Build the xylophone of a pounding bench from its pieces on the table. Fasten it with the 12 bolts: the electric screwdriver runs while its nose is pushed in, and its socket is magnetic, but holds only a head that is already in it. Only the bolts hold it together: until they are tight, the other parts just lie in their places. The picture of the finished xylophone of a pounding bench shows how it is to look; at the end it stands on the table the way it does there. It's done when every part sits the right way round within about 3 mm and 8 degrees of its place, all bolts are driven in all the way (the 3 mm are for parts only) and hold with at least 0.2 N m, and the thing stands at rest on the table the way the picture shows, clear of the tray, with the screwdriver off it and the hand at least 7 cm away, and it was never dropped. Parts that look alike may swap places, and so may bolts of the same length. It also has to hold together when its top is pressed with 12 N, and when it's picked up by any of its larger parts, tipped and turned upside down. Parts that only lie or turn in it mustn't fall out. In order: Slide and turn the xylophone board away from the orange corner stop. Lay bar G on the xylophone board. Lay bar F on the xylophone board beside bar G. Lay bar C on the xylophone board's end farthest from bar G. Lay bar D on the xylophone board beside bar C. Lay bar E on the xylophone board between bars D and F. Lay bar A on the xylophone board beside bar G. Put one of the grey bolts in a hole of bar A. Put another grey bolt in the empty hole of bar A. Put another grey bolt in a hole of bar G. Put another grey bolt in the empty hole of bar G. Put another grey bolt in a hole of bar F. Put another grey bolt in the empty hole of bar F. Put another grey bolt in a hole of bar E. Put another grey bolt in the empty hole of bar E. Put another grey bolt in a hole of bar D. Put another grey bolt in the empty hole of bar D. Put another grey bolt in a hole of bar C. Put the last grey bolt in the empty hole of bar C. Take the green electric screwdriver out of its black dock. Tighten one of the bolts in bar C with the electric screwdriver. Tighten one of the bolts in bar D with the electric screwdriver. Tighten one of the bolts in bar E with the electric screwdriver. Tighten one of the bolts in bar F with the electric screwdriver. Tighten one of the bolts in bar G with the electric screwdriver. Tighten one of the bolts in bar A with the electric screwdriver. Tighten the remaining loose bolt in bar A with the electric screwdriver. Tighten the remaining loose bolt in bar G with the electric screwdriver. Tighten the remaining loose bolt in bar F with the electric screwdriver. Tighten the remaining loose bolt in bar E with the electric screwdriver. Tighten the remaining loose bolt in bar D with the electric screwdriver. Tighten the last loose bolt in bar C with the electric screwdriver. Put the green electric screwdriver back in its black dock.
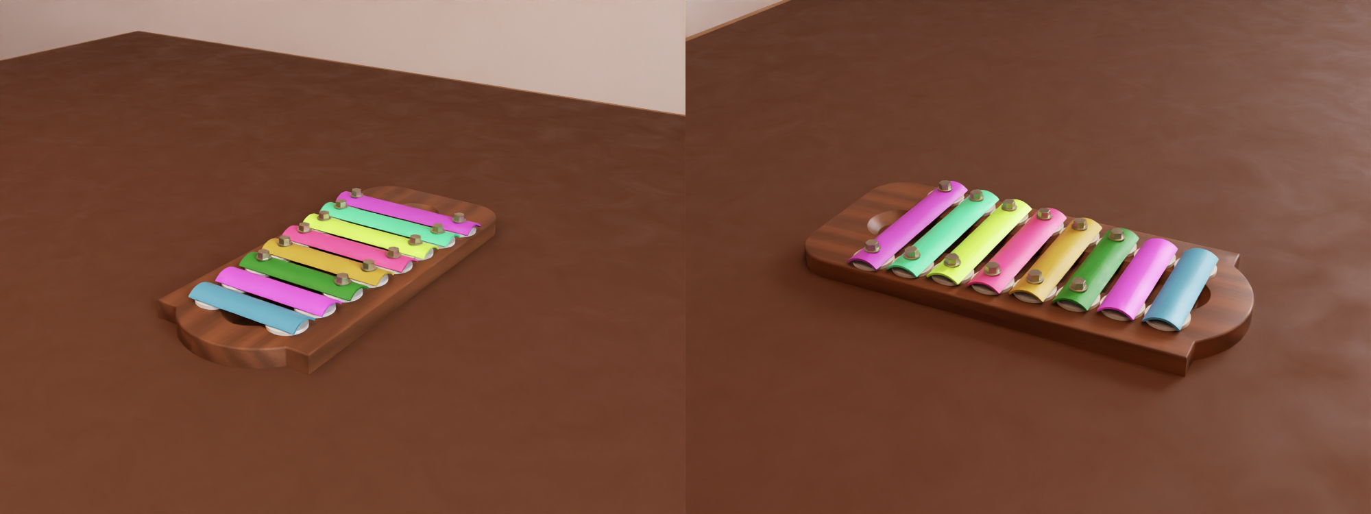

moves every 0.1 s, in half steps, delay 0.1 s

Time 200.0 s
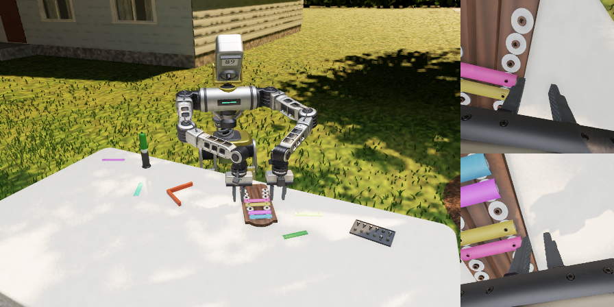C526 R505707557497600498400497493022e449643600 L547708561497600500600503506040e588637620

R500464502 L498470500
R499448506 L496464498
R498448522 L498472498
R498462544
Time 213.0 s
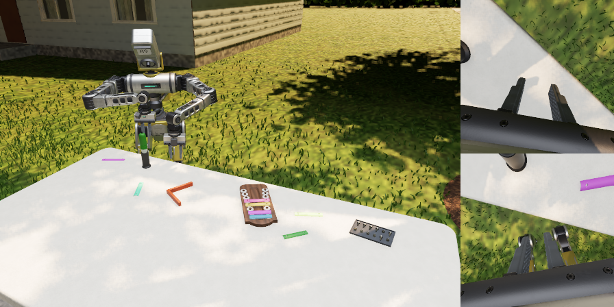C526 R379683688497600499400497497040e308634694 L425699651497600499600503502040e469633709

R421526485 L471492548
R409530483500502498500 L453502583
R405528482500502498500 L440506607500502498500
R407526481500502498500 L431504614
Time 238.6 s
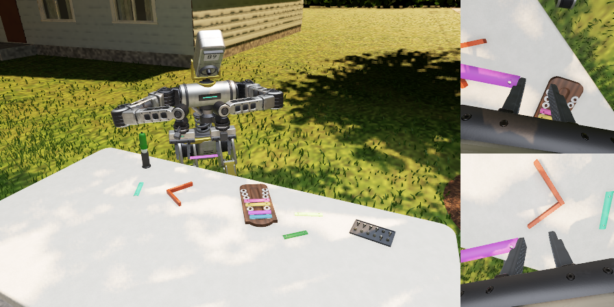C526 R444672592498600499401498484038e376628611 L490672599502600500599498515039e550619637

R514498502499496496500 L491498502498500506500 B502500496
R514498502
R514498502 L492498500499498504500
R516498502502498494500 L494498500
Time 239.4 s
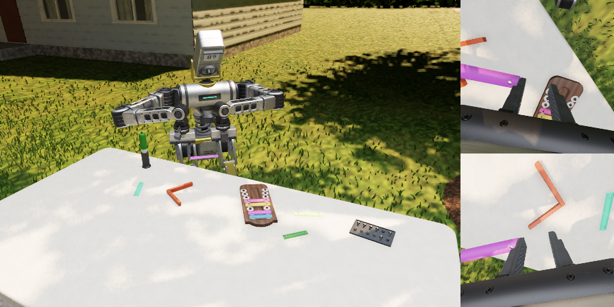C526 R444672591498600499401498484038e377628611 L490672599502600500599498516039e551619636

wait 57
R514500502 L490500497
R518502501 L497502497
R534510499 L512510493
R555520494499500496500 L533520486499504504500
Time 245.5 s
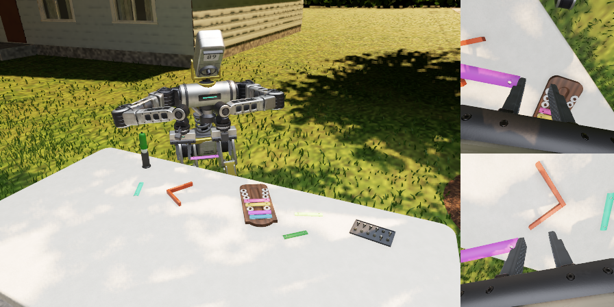C526 R446673591498600499401498484038e379629609 L492673599502600500599498516039e553620637

R572530488499502496500 L551530481
R581534483501502496500 L563536476498504506500
R588536483501502496500 L568540473498506506500
R589538485500502494500 L569542473499506504500
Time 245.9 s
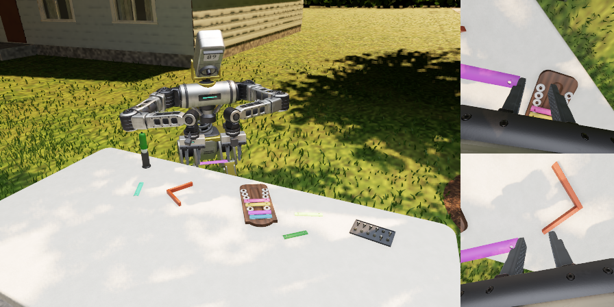C526 R459680587497600500401497486038e393632604 L505680594502600500599498514039e561624641

R587538484500504494500 L568542477
R587540484499504496500 L568540479499504504500
R589540487499502496500 L568538477499506504500
R588536489499502496500 L566538477499506502500
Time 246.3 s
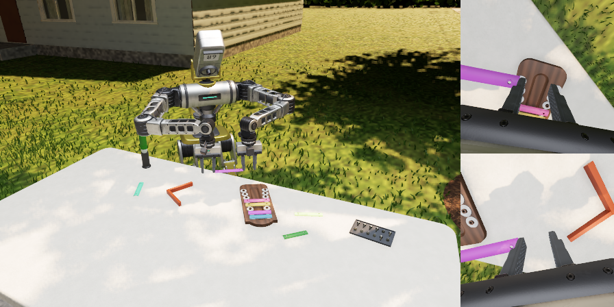C526 R476688584497600500401497489039e410636601 L522689589501600500599499511039e568629646

R586534488499504496500 L567538475499506502500
R589536487 L567540477
R582536487499502496500 L560538479499504504500
R571532490 L549534480499504504500
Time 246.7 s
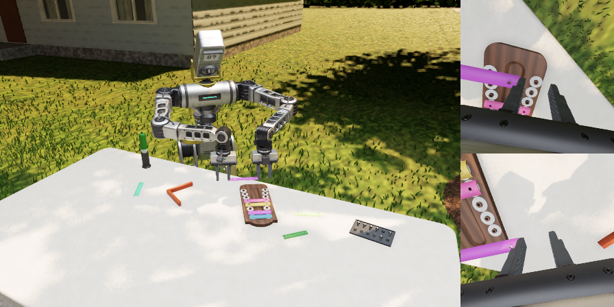C526 R493697580497600500400497492039e428639603 L539698584502600500600498508039e570633648

R554530494498502493500 L531530484499504504500
R532530498 L511530491
R518528501 L497526497
R512520501 L490516497
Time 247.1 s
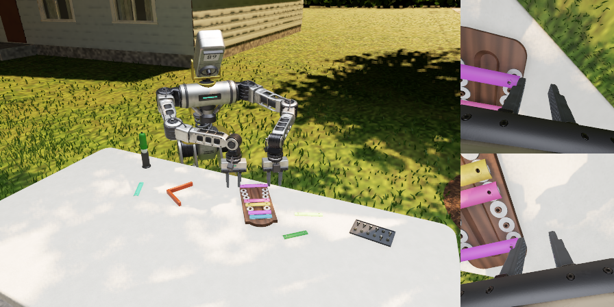C526 R500704579498600499400498494039e435642605 L547705582501600500600499506039e570636649

R510510501 L488508499
hold
R510500503 L488500499
hold
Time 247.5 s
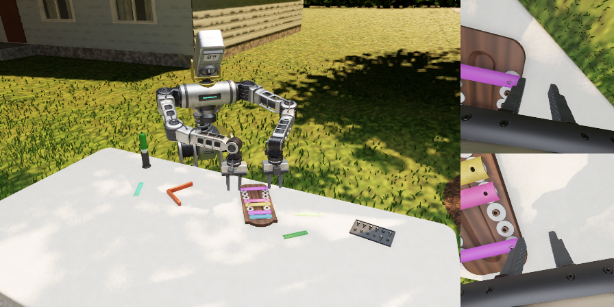C526 R501706578498600499400498494039e435643606 L547706582501600500600499506039e570636649

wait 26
R512500503 L488502499
R512502503501498498500 L490506499
R512504503 L490508499
R512504503 L490506499499502504500
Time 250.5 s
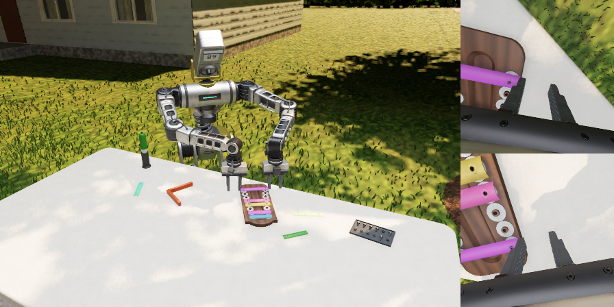C526 R501707578498600499400497493039e436643606 L547707582501600500600499506039e570637649

R510504503 L488504499
R510504503 L488502499
L488502499
R509500505501500498500
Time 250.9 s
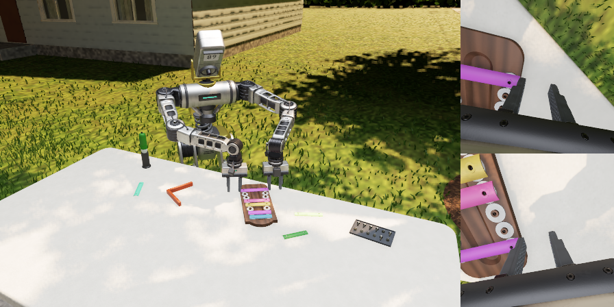C526 R501708578498600499400498493039e436644606 L547708582501600500600499506039e570637649

hold
R510498503
hold
hold
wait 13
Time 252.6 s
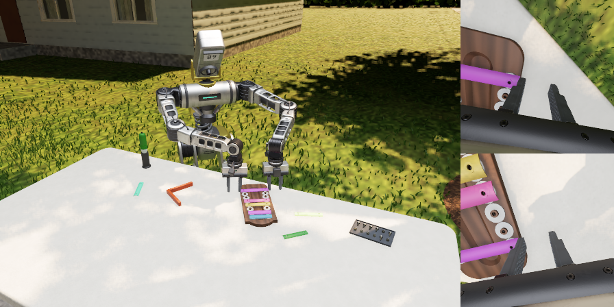C526 R501708578497600499400497493039e437644606 L547709582501600500600499506039e570637649

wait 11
R507500504
R505498504 L490498499
R503498503 L494498500
L496498499
R502498501 L498500499
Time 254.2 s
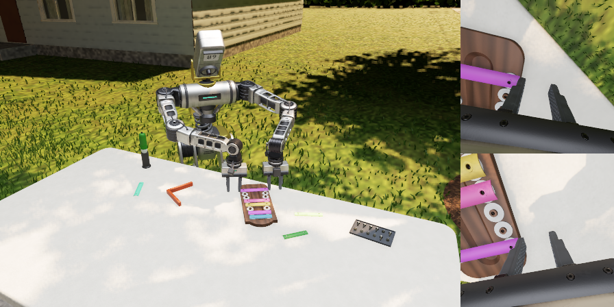C526 R501708579497600499400497493040e436644606 L547708582500600500600500506040e570637649

R499498502 L498500499
R495500503 L500498500
R494500500 L504498501
R494500498 L506500500
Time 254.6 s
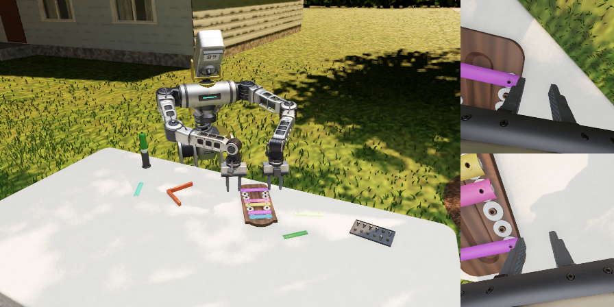C526 R500708579498600499400498493040e434644606 L547708582500600500600500505040e570637649

hold
L502500501
hold
hold
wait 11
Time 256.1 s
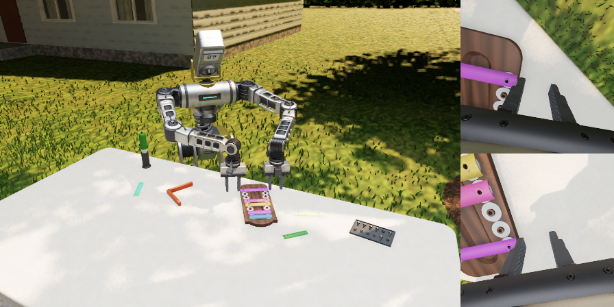C526 R499708579498600499400498493040e434644605 L548708582500600500600500505040e570637649

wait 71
R498492499 L500492500
R498482501 L500480500
R498470501 L498470499
R498464501 L498464501
R498470499 L499472502
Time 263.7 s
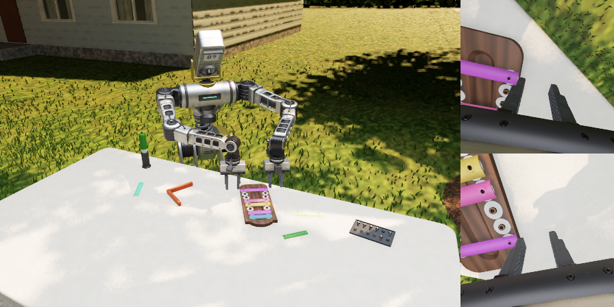C526 R499702579498600499400498493040e432641604 L548702582500600500600500505040e571635650

hold
L499500498
R500500500
hold
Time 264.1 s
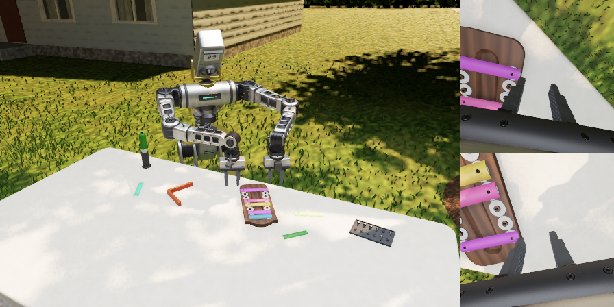C526 R499700579498600499400498493040e432640604 L548701582500600500600501505040e571634649

hold
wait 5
R500498500 L500498500
hold
Re497512497 Le504510501
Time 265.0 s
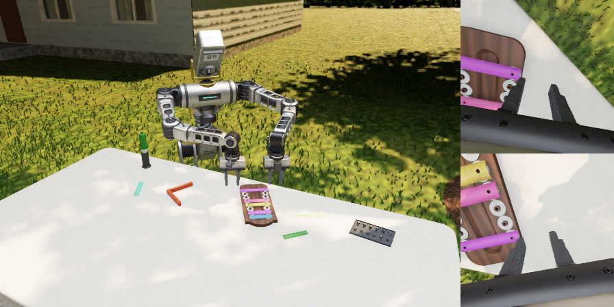C526 R499700579498600499400498493040e432640604 L548701582500600500600500505040e571634649

hold
R500502500e497514495 L500502500e504514501
hold
R500502500
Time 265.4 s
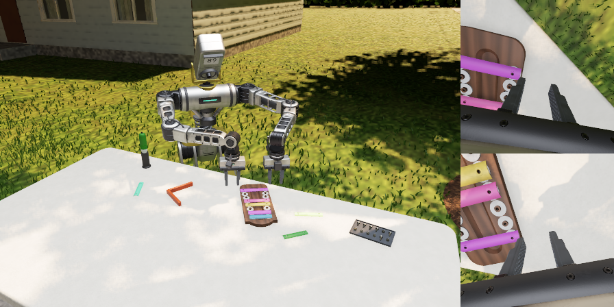C526 R499700579498600499400498493040e432643604 L548701582500600500600500505040e572637650

hold
hold
hold
hold
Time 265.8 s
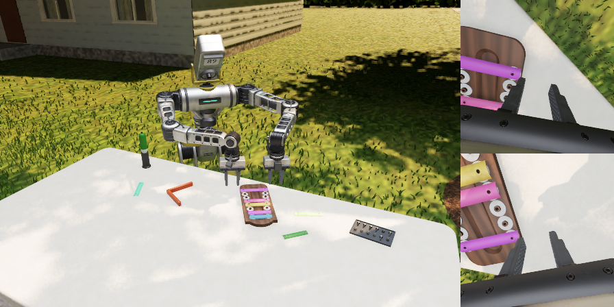C526 R499700579498600499400498493040e432643604 L548701582500600500600500505040e572637650

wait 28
R500498500 L500498500
R500488500 L500490500
R501476502 L500478500
R502468501 L502468499
R502466501 L502464499
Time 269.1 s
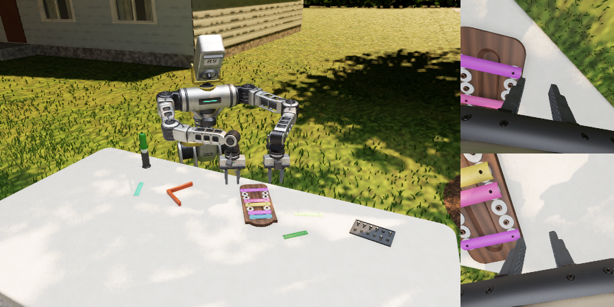C526 R499696579498600499400498493040e432641603 L548698582500600500600500505040e572635650

R500476500 L500476500
hold
hold
hold
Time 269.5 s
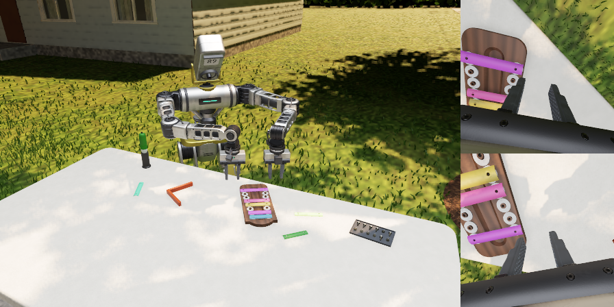C526 R499692579498600499400498493040e432639603 L548694582500600500600500505040e572633650

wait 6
B500500499
R496500499 L497500497 B500500494
R486500496500504500500 L488500491500504500500 B500500484
R473500493500506500500 L474500483500506500500 B500500473
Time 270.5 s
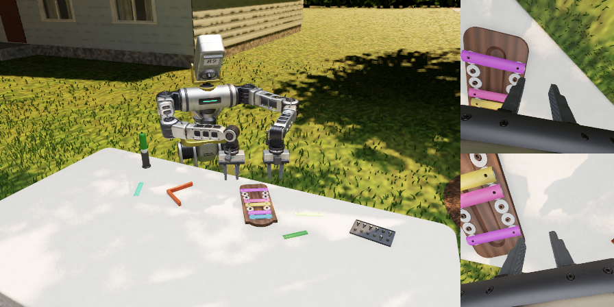C526 R495692578498600499400498496040e429639604 L544694579499600500600501502040e570633647

R463500491500508498500 L462500478500508500500 B500500463
R461500493500510498500 L460500479500510500500 B500500454
R462500495500510500500 L461500480500508500500 B500500445
R466500497500508500500 L464500484500508500500 B500500438
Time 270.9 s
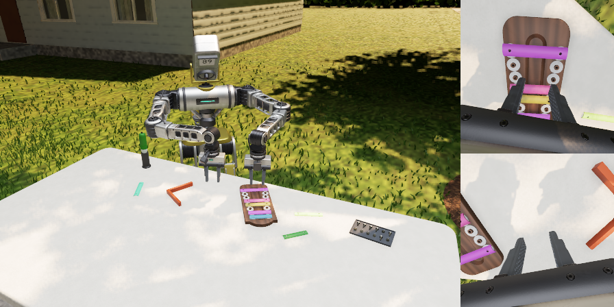C526 R470692574499600500401499517040e407640609 L518694566499600500598501482040e554634628

R468500499500506500500 L465500488500508500500 B500500432
R472500500500506500500 L471500490500506500500 B500500428
R478500504 L476500494500504500500 B500500424
R484500503500504500500 L482500497498504500500 B500500422
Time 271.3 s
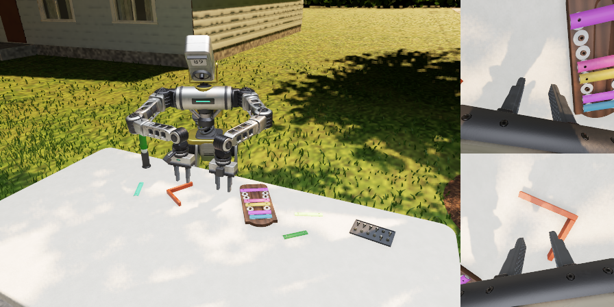C526 R436693578499600500409499542040e383640626 L480694556499600501590501457040e529634609

R488500503 L486498500 B500500422
B500500424
R502500500 L502500500 B500500427
R507500496 L510500499500498500500 B500500431
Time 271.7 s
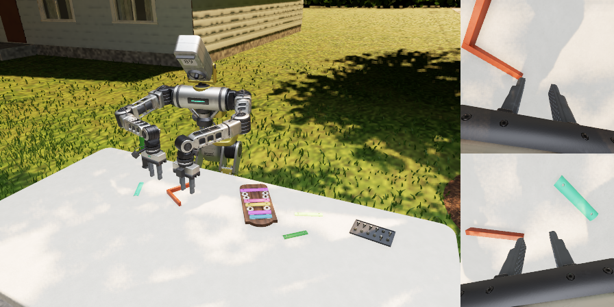C526 R406693589499600500422499563040e366640648 L444694557499600500577501436040e504634597

R511500494501498502500 L514500497 B500500436
R516500491501496502500 L520500496500496500500 B500500442
R519500489500494500500 L526500494500494500500 B500500450
R524500485500494500500 L532500492500494500500 B500500460
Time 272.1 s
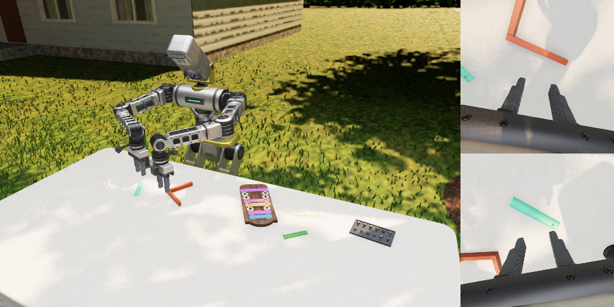C526 R390693599499600500433499574040e361640664 L422694562500600500566501425040e488634590

R528498481500492500500 L536500490500494500500 B500500470
R531498478500490500500 L541500486500492500500 B500500480
R532500476500492500500 L543500486501490502500 B500500490
R532502476500492500500 L544500487501490502500 B506500498
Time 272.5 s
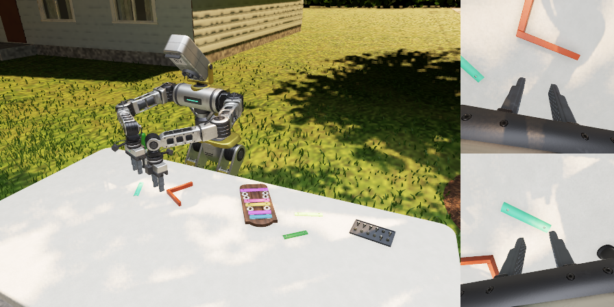C526 R389692599499600500433499574040e364639666 L421694562499600500566501424040e489634587

R528500481500492500500 L538500488500492500500 B517500501
R517502486 L523502491 B525500500
R504502492500498500500 L508504494502498499500 B522500500
R502500499 B511500500
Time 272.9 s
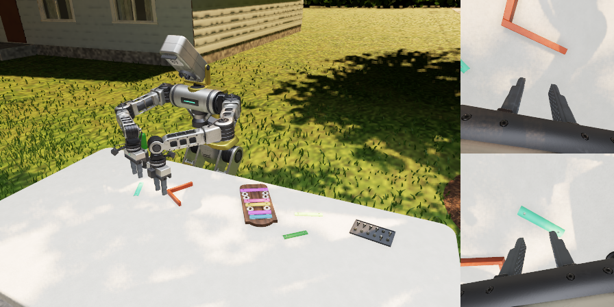C526 R388693589499600501430499572040e363639656 L422694553499600501569501427040e490634579

L502496503
L502496503
hold
hold
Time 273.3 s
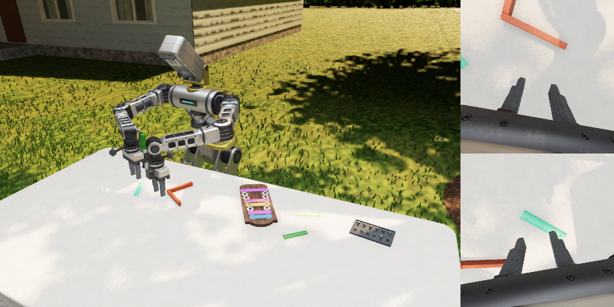C526 R389693589499600500430499572040e363639655 L422694553499600501569501427040e490634579

hold
hold
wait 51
R500502507500506500500 L492502503500504500500
R501506519500514500500 L484504508500510500500
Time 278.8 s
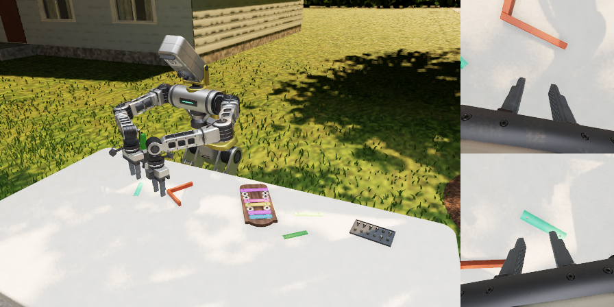C526 R389693589499600500431499573040e362639656 L422694553499600501568501427040e489634579

R499516544500532500500 L464512518500524500500
R496526568497550499500 L443520527500536500500
R494536584497564499500 L423522533500546500500
R498542589499570498500 L411520536500552500500
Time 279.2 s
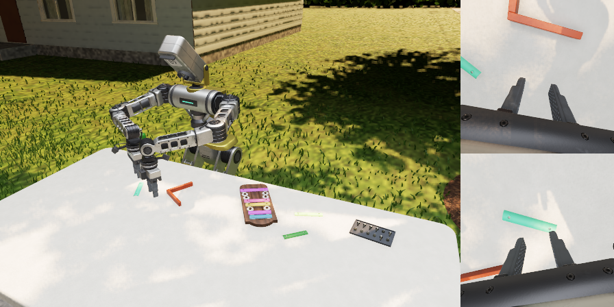C526 R388698603499600499461500592040e353644666 L410697559500600501547501412040e478636581

R499536580502562499500 L407524541498554501500
R499530563502548499500 L413528542498552501500
R500528539500530500500 L430526536500544500500
R501530519500512500500 L448522526500534500500
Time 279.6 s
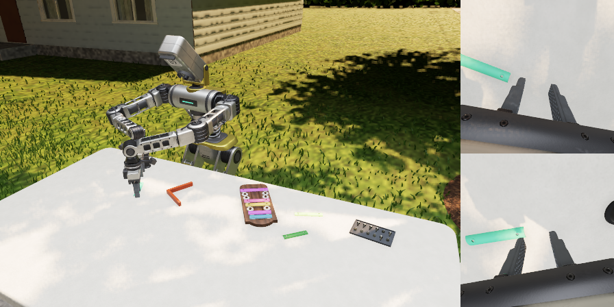C526 R388705616499600499496501600040e346649676 L392703567500600502511501401040e459639590

R499524506 L471526515498520501500
R498516501 L490528507498508501500
L500522500
L500514500
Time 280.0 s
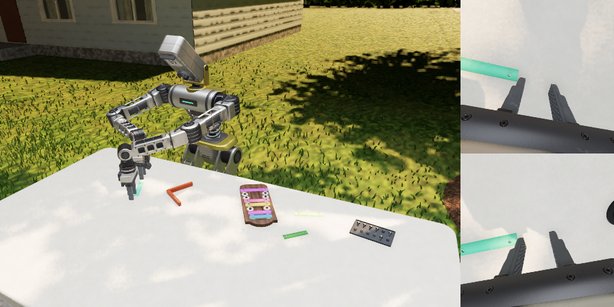C526 R388709617499600499497501600040e346651677 L388708569500600501501501400040e455642594

hold
L500502500
hold
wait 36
R499506498500502500500 L500504500
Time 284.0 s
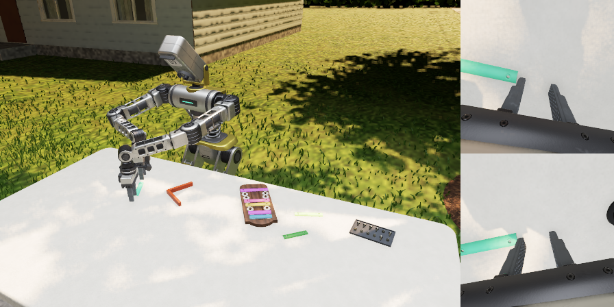C526 R388709617499600499497501600040e346651676 L388709569500600501501501400040e455642594

R497514499 L501512502
R497516499502500499500 L501516502
R497514499 L503514501
R499508498 L502508503
